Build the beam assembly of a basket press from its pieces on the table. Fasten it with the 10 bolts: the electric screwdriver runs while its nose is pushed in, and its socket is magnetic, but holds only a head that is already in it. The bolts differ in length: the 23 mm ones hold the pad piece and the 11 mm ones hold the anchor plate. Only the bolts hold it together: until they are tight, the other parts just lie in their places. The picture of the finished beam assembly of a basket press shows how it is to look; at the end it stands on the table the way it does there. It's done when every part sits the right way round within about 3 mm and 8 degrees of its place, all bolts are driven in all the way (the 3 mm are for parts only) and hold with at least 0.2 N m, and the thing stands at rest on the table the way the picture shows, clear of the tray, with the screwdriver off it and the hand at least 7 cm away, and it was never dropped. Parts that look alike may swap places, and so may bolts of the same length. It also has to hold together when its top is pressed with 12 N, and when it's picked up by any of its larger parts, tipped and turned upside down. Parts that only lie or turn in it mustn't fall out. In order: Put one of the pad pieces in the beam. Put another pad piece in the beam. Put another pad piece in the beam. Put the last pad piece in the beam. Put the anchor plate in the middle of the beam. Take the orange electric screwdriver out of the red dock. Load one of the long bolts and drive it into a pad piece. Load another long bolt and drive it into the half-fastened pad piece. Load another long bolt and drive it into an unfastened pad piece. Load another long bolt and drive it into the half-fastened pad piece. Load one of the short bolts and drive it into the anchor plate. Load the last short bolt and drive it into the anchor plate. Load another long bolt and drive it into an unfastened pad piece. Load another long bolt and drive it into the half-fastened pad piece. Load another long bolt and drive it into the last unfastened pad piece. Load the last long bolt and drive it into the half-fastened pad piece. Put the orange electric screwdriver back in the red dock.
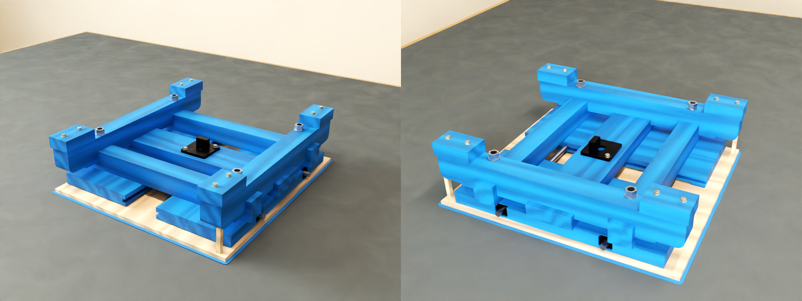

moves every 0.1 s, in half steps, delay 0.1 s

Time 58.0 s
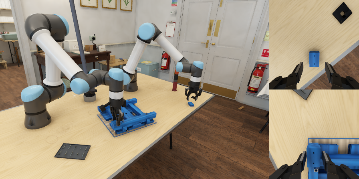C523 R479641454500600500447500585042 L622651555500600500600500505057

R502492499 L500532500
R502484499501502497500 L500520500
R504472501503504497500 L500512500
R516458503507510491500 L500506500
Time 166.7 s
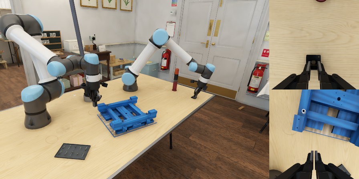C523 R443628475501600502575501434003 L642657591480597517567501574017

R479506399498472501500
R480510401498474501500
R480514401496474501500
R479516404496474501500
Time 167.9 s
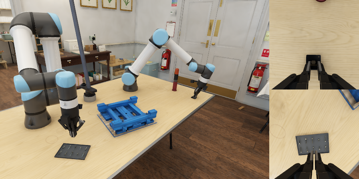C523 R430636413500600503599500487003 L642657591480597517567501574017

R493508462498490501500
R497504480
R499502492498498501500
hold
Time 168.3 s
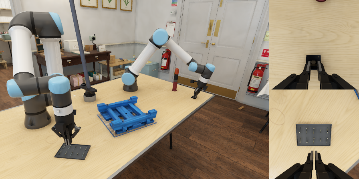C523 R429638406500600502600500493003 L642657591480597517567501574017

hold
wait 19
R500500500500500500506
L500498500
L500490500
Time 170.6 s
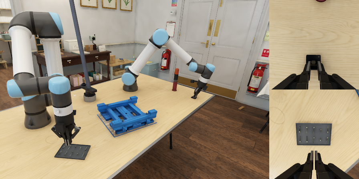C523 R429638406500600502600500494003 L642656591480596517567501574017

L495476498500498500500
L489464493500494500500
L473454484500490500500
L457452473500488500500
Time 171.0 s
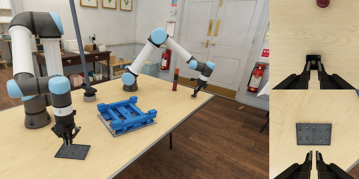C523 R429638406500600502600500493009 L639650589480597516564501577017

L440454462500484500500
L432462456501482502500
L421468451501480502500
L419474450499480503500
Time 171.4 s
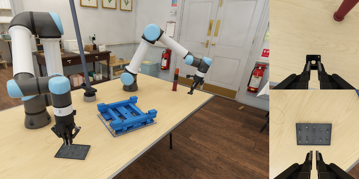C523 R429638406500600502600500494009 L624641580478597514553500585017

L416476447498480501500
L414480448500480500500
L414484450501480502500
L414486450499478503500
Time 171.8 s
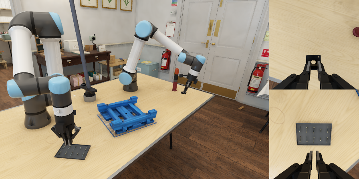C523 R429638406500600502600500493009 L606637569476597511540500592017

L414486448498478501500
L416486447498480501500
L416488447499480503500
L415488445501480502500
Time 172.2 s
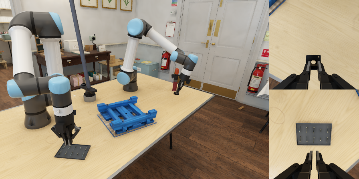C523 R429638406500600502600500493009 L587634557475597506524500597017

L414488443500480500500
L412490444498480501500
L414492448499480503500
L416490447499478503500
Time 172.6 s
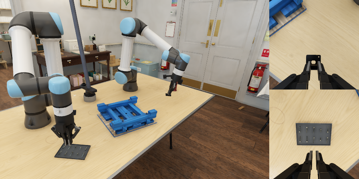C523 R429638406500600502600500493009 L568632545474597503509500600017

L416490449498480501500
L416492447498480501500
L417494446498480501500
L417494446498480501500
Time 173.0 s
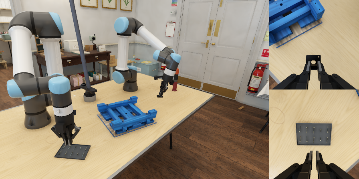C523 R429638406500600502600500493009 L550630533474597499494500600017

L414496448499478503500
L416500449499478503500
L415500445498480501500
L415500445498480501500
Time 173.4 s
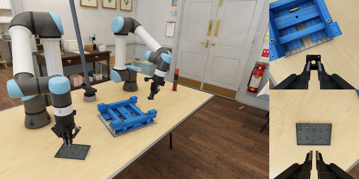C523 R429638406500600502600500493009 L531630522474596495478500598017

L415502445498480501500
L416504447498480501500
L416508447498480501500
L416510447498480501500
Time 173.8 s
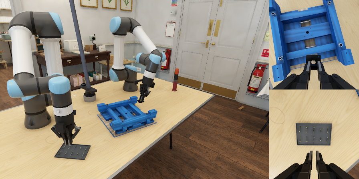C523 R429638406500600501600500493009 L513631510476597491464500593017

L420516448498480501500
L428522451498480501500
L442532461498484501500
L457538473498488501500
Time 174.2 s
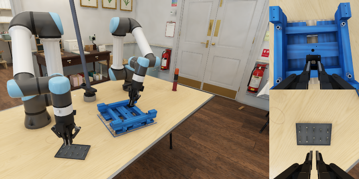C523 R429638406500600501600500494009 L497635500477597488451499587017

L475538483498492501500
L490534491498496501500
L499524496
L500514500
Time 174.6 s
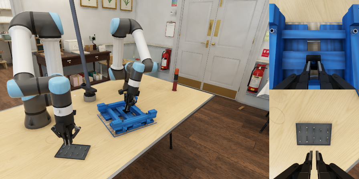C523 R429638406500600501600500493009 L493643497477596487447499585017

hold
L500502500
hold
hold
hold
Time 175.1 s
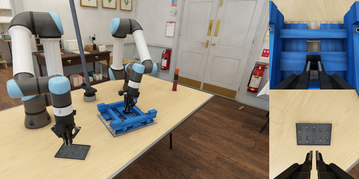C523 R429638406500600502600500493009 L493643497477596486448500585017

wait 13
L500502500
L500506500498498501500
L500508500
L500510500
L500512500
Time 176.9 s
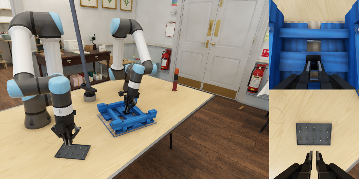C523 R429638406500600502600500493009 L493645497477596485447500585017

L500512500
L500510500
L500508500500500500500
hold
L500506500
hold
